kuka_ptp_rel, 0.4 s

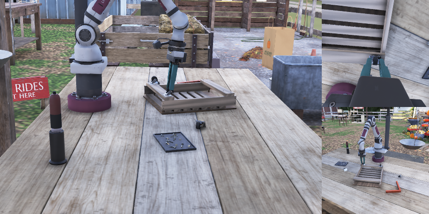R joints 5 26 117 -20 51 -31, 319 -46 101, -13 -6 -99, 30 -95 2, 19. Camera 271 -1607 475, 1 96 -28, 100 0 2

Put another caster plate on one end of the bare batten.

PTP_REL {A1 0.06, A2 -1.21, A3 -0.74, A4 -0.49, A5 2.31, A6 -1.01}
